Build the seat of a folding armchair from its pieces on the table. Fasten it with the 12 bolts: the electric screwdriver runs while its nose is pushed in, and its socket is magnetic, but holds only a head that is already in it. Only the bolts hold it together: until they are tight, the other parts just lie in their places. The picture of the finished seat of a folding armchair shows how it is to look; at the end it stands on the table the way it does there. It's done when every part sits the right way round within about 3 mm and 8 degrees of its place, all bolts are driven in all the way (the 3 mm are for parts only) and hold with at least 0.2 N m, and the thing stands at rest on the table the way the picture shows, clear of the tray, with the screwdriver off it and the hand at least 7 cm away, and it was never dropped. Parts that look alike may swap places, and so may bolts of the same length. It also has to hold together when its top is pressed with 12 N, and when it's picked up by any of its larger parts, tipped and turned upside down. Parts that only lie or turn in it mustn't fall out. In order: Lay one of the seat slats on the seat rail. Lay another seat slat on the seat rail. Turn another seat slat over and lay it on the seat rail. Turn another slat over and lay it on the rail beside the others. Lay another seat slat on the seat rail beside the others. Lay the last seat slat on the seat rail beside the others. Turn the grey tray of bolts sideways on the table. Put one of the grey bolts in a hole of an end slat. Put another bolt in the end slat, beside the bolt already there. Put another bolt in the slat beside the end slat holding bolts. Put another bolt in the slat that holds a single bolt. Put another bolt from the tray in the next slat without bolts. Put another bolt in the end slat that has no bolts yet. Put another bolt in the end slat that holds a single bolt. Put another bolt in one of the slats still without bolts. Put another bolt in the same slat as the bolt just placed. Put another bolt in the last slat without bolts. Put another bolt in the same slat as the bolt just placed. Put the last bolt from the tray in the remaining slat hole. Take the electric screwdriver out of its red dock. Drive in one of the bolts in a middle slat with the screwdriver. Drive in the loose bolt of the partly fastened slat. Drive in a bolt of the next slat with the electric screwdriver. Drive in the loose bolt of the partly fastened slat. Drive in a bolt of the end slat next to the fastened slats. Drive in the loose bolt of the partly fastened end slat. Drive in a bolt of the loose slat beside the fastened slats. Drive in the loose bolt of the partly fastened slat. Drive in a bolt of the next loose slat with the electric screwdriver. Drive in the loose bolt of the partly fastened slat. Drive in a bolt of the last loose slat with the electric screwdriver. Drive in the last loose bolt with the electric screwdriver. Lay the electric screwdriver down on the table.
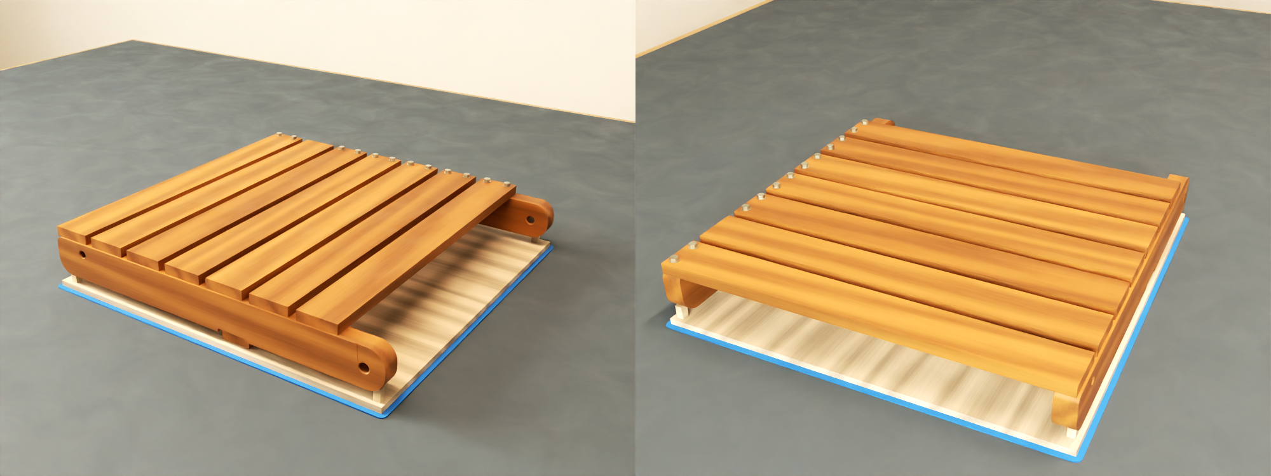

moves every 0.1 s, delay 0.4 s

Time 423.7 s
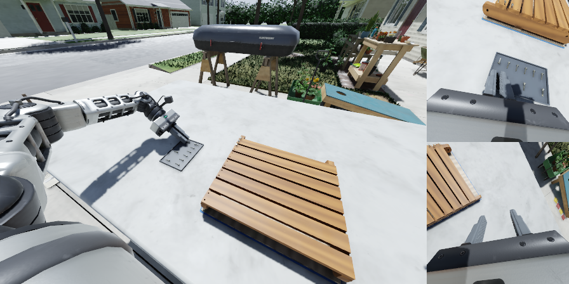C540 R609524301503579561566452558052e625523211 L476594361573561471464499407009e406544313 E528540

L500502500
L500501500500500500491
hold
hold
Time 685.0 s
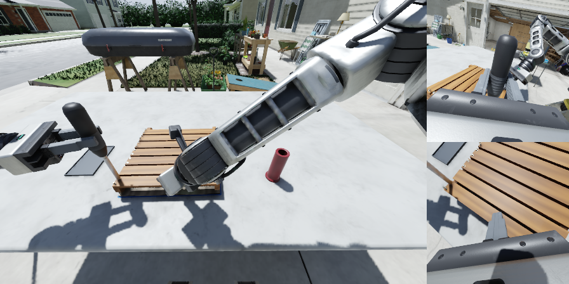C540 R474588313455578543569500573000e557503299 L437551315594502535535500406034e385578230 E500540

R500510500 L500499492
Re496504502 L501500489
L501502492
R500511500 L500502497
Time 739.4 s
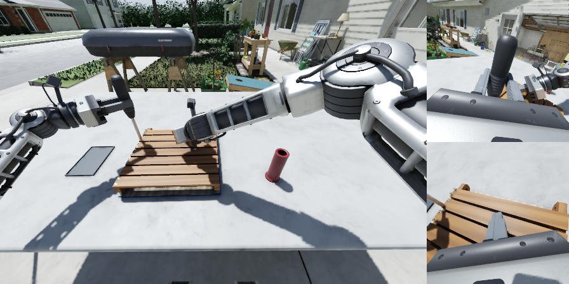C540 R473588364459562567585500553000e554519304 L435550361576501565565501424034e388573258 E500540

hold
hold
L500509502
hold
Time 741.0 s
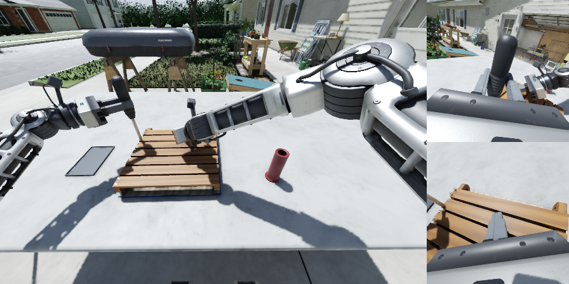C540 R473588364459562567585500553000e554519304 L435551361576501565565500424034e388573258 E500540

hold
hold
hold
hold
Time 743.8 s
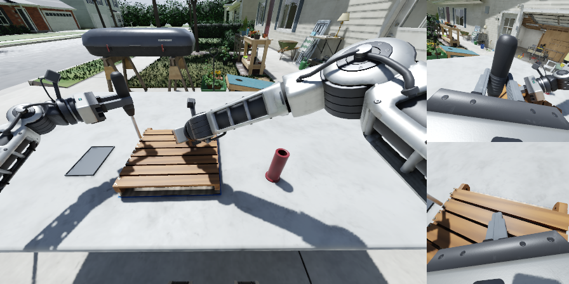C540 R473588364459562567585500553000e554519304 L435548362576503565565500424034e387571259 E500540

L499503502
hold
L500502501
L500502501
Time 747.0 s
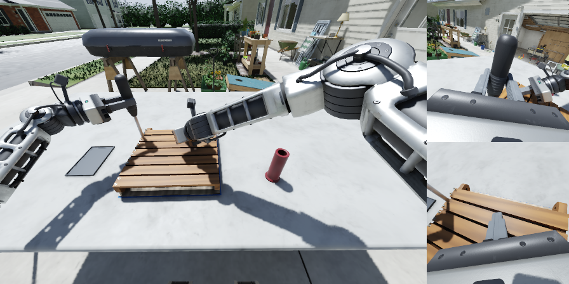C540 R473588364459562567585500553000e554519304 L435551366576501565565501424034e390573262 E500540

hold
hold
hold
hold
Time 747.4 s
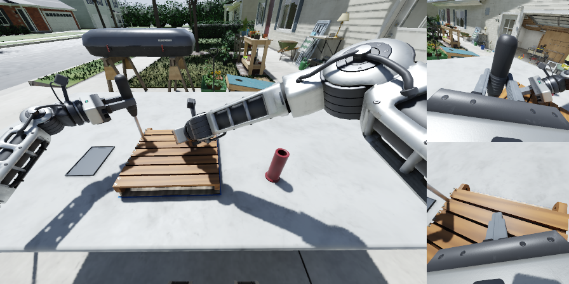C540 R473588364459562567585500553000e554519304 L435551366576501565565501424034e390573262 E500540

hold
hold
hold
hold
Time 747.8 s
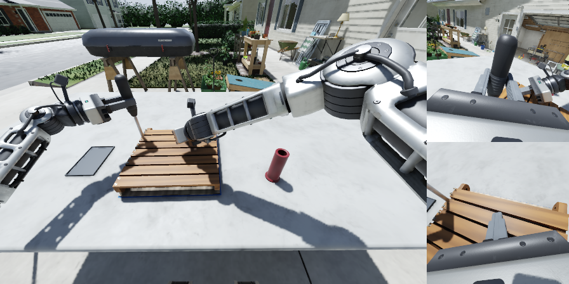C540 R473588364459562567585500553000e554519304 L435551366576501565565501424034e390573262 E500540

hold
hold
hold
hold
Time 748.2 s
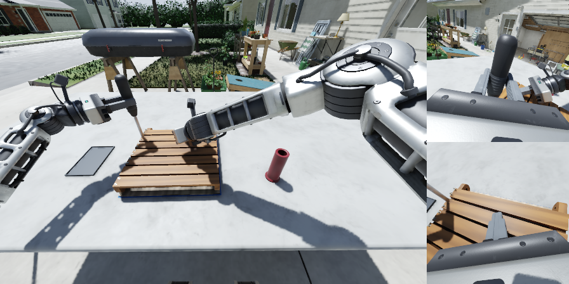C540 R473588364459562567585500553000e554519304 L435551366576501565565501424034e390573262 E500540

hold
hold
hold
hold
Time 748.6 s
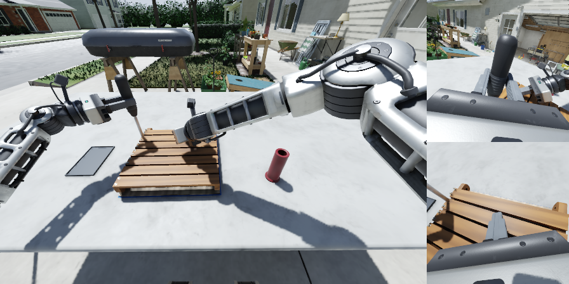C540 R473588364459562567585500553000e554519304 L435551366576501565565501424034e390573262 E500540

hold
hold
hold
hold
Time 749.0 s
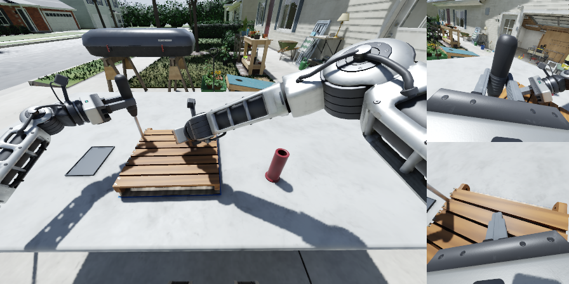C540 R473588364459562567585500553000e554519304 L435551366576501565565501424034e390573262 E500540

hold
hold
hold
hold
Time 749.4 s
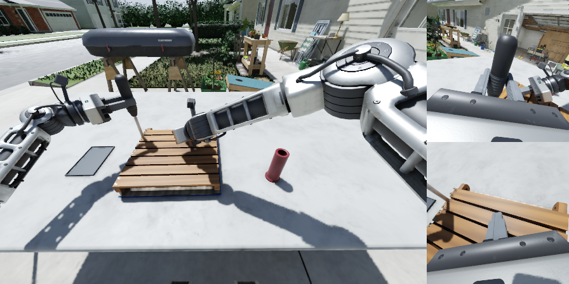C540 R473588364459562567585500553000e554519304 L435551366576501565565501424034e390573262 E500540

hold
hold
hold
hold
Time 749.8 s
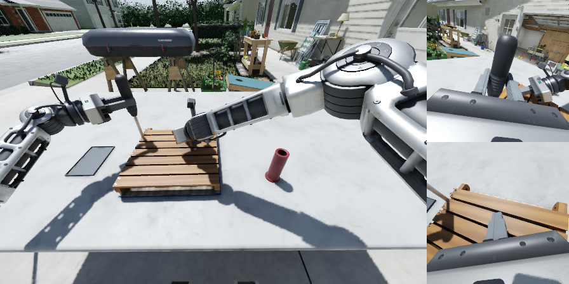C540 R473588364459562567585500553000e554519304 L435551366576501565565501424034e390573262 E500540

hold
hold
hold
hold
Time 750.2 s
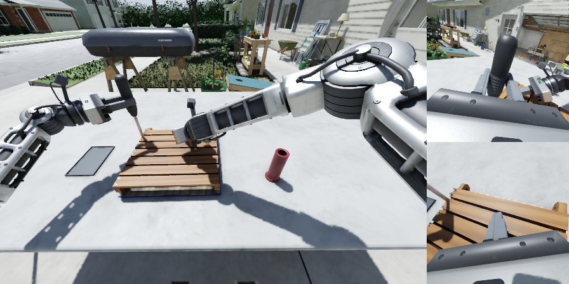C540 R473588364459562567585500553000e554519304 L435551366576501565565501424034e390573262 E500540

L500500502
L500492502
L500491509
L498490518
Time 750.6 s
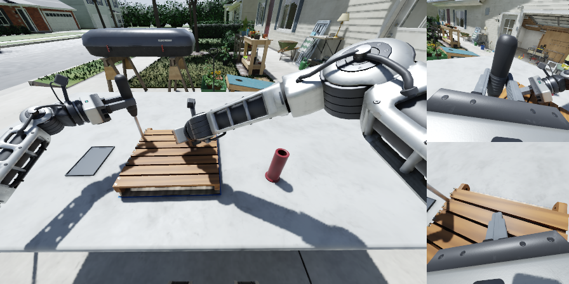C540 R473588364459562567585500553000e554519304 L435551366576501565565501424034e390573262 E500540

R501507498e495496499 L499496524
R501498499 L500500524
R500495508 L500500515
R499493520 L500499506
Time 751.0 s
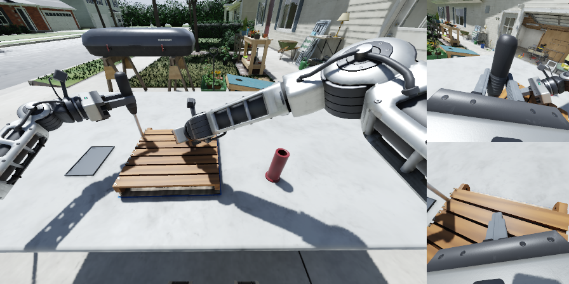C540 R473588364459562567585500553000e554519304 L435549367576503565565500424034e390571264 E500540

R499497524e495510502
R500502521
R501503513
R500501505
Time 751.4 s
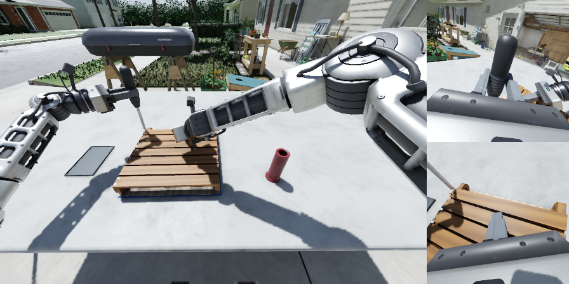C540 R473587365460564565585500553000e553516303 L435548376576503565565500424034e394569272 E500540

hold
hold
hold
hold
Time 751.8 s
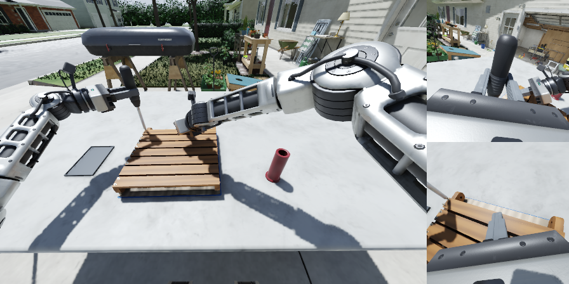C540 R473587373460565565585500553000e551520304 L435548376576503565565500424034e394569272 E500540

hold
hold
hold
hold
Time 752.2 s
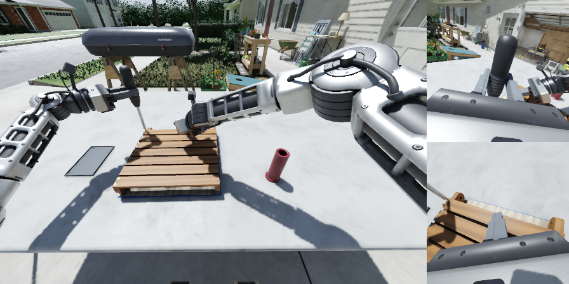C540 R473587373460565565585500553000e550520304 L435548376576503565565500424034e394569272 E500540

hold
hold
hold
hold
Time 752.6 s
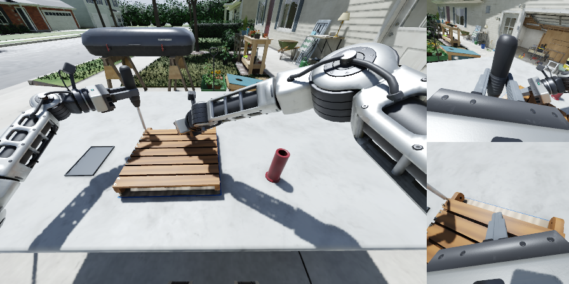C540 R473587373460565565585500553000e550520304 L435548376576503565565500424034e394569272 E500540

hold
hold
hold
hold
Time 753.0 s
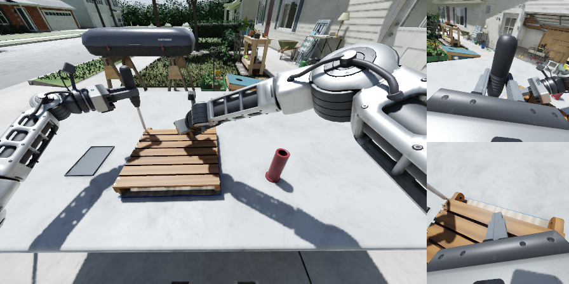C540 R473587373460565565585500553000e550520304 L435548376576503565565500424034e394569272 E500540

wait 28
R500502500 L500500500
R500503500 L500501500
R500503499
R500502499 L500501500
R501503500 L500501500
R501504500 L500502500
R500505500 L500503500
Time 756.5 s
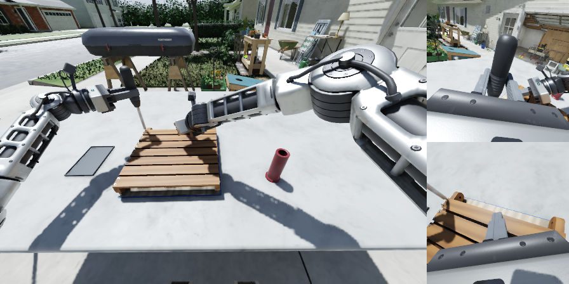C540 R473587373460565565585500553000e550520304 L435548376576503565565500424034e394569272 E500540

R500506499 L501504500
R500507499 L501506501
L500507501
L500507501
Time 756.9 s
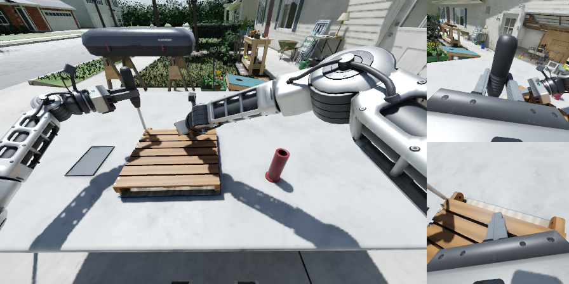C540 R473588373460564565585500553000e551521304 L435549376576502565565500424034e395570272 E500540

L500507501
L500506501
L500507501
R500507500 L500507501
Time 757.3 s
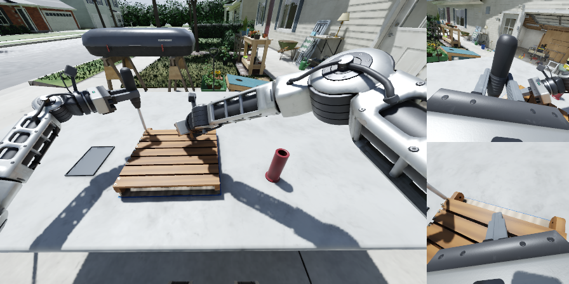C540 R473588374459563566585500553000e551521304 L435549376576502565565500424034e395570272 E500540

L500508501
L500509501
hold
hold
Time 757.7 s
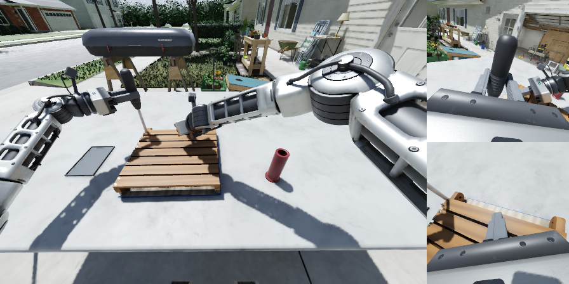C540 R473588374459563566585500553000e551521304 L435550376576502565565500424034e395571272 E500540

hold
hold
hold
hold
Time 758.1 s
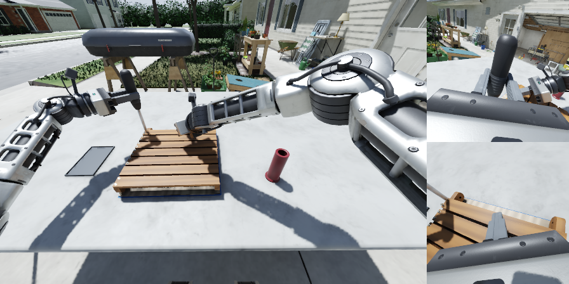C540 R472588374459563566585500553000e550522305 L434550376576502565565500424034e395571272 E500540

hold
hold
L500508501
L501509501
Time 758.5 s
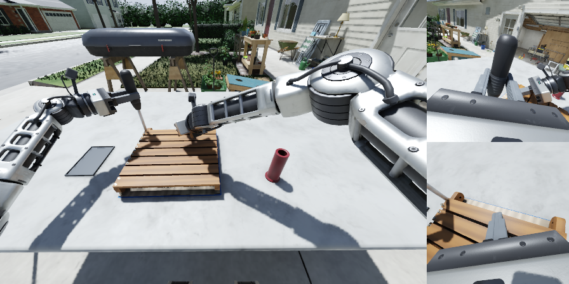C540 R472588374459563566585500553000e550522305 L434550376576502565565500424034e395571272 E500540

hold
L501509502
hold
hold
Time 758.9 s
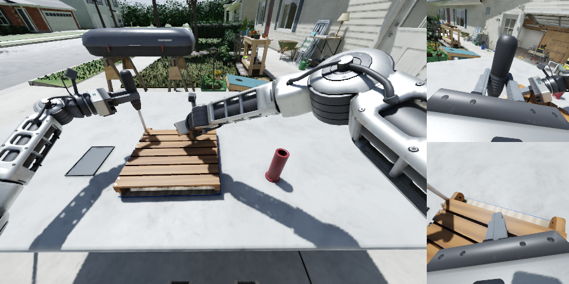C540 R472588374459563566585500553000e550522305 L434551376576502565565500424034e395571272 E500540

hold
L500509501
hold
L501509502
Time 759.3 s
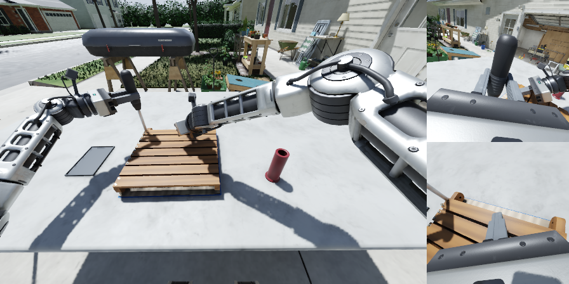C540 R472588374459563566585500553000e550522305 L434551376576502565565500424034e395571272 E500540

L501509502
hold
hold
hold
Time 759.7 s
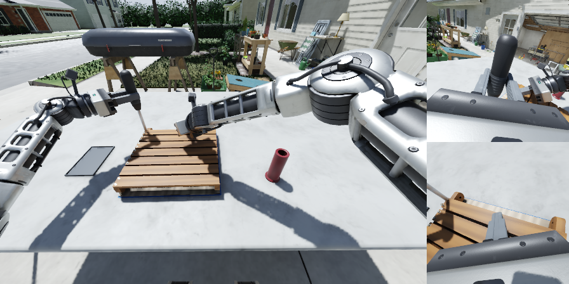C540 R472588374459563566585500553000e550522305 L434551376576501565565500424034e395571271 E500540

L501509501
hold
hold
L500509502
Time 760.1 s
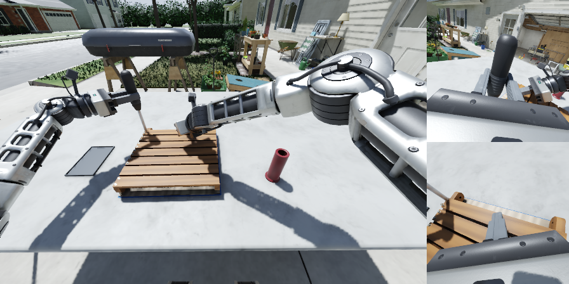C540 R472588374459563566585500553000e550522305 L434551376576502565565500424034e395571272 E500540

hold
hold
L501509501
hold
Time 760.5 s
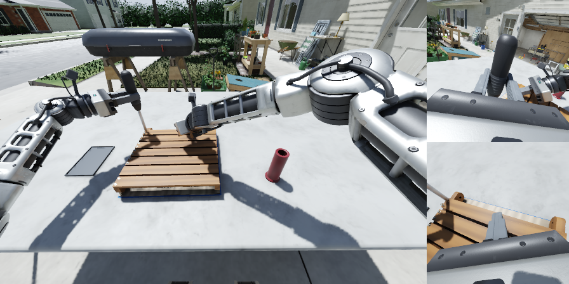C540 R472588374459563566585500553000e550522305 L434551376576502565565500424034e395571271 E500540

hold
hold
hold
L500509501
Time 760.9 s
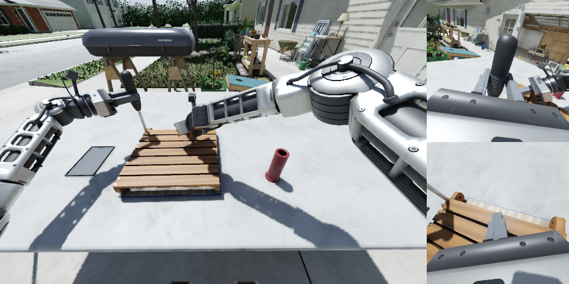C540 R472588374459563566585500553000e550522305 L434551376576502565565500424034e395571271 E500540

hold
hold
hold
hold
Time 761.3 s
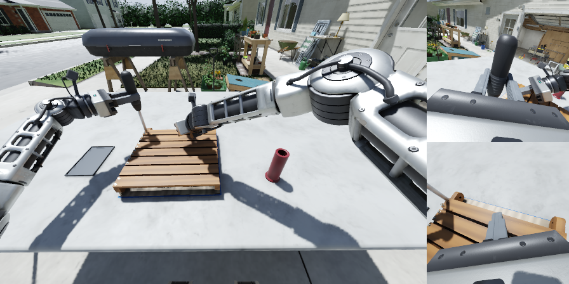C540 R472588374459563566585500553000e550521305 L434551376576502565565500424034e395571271 E500540

hold
hold
hold
L501508501
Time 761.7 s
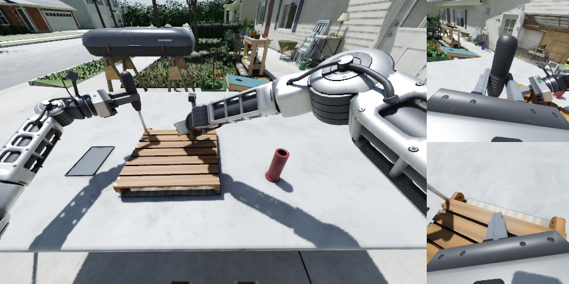C540 R472588374459563566585500553000e550521305 L434551376576501565565500424034e395572271 E500540

hold
hold
hold
hold
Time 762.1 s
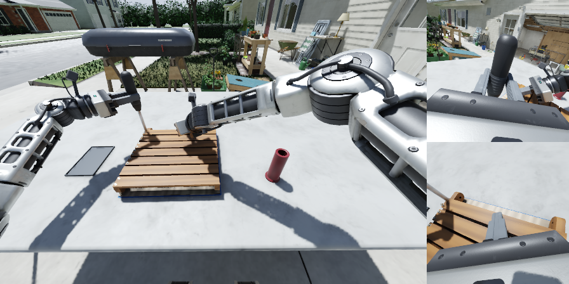C540 R472588374459563566585500553000e550522305 L434552376576501565565500424034e395572271 E500540

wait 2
L501506501
R500508499 L501502501
R500509499 L501497501
R501510499 L500493501
R501511499 L500491500
R501512498 L500489497
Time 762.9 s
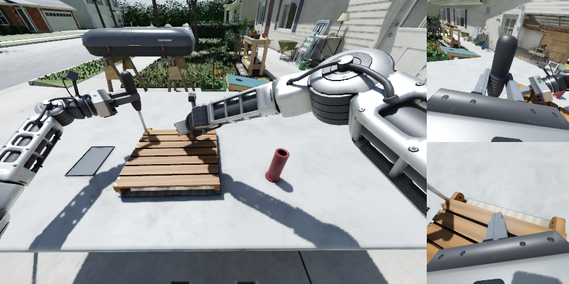C540 R472588374459563566585500553000e550521304 L434551376576502565565500424034e395571271 E500540

R501513498 L500493493
R500514498 L500500491
R500515498 L500501490
L500501493
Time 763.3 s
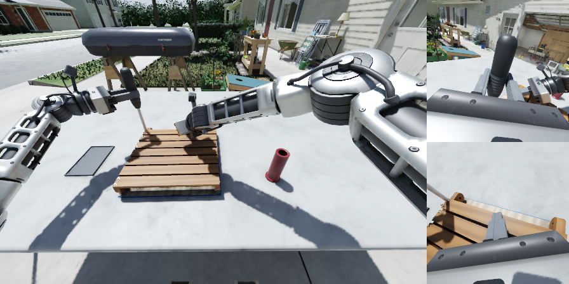C540 R473588374459563566585500553000e551522304 L435548376576503565565500424034e395570272 E500540

L500502497
L499503500
hold
L500502502
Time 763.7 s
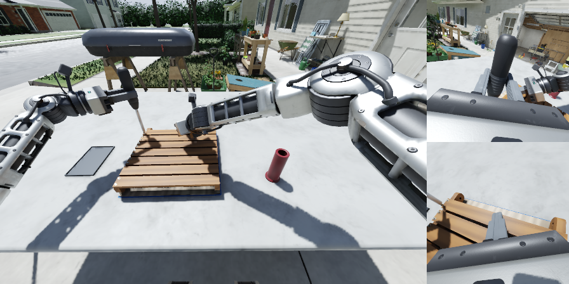C540 R472588374459562567585500553000e551522305 L435548372576503565565500424034e392570269 E500540

L500503502
hold
L499504501
L500505501
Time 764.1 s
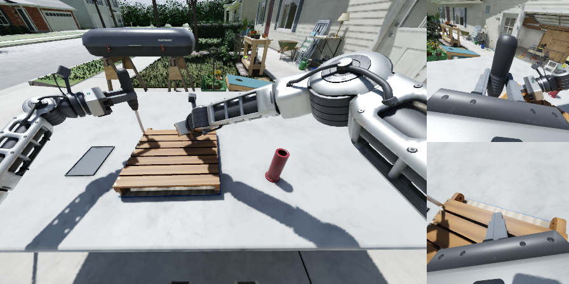C540 R472588374459562567585500553000e551522305 L435548371576503565565500424034e391570267 E500540

L500507501
L500507502
L500507502
L500508502
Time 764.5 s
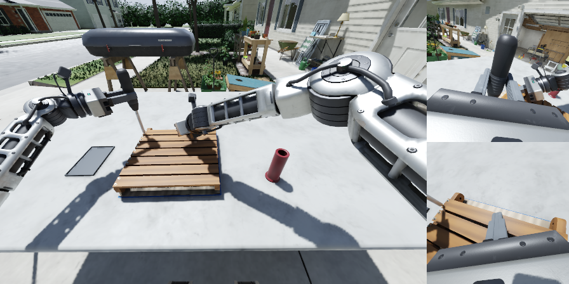C540 R472588374459562567585500553000e551522305 L435549371576502565565500424034e392571268 E500540

R501515498 L500509501
L499510501
hold
L500510502
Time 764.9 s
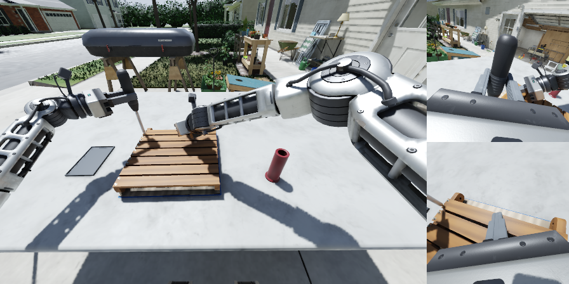C540 R472588374459562567585500553000e551522305 L435549371576502565565501424034e392571267 E500540

L500510502
L500510502
L500510502
hold
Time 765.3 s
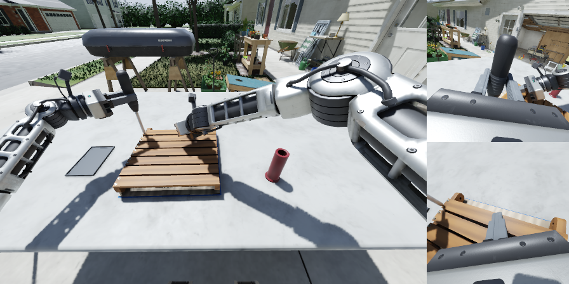C540 R472588374459562567585500553000e551522305 L434550371576501565565501424034e392572267 E500540

hold
hold
hold
hold
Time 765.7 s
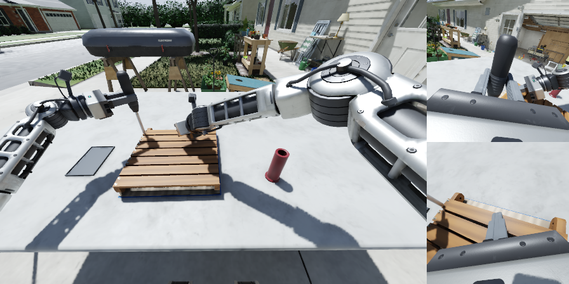C540 R472588374459562567585500553000e551522305 L434550371576501565565500424034e392572267 E500540

hold
L500509502
L500510502
hold
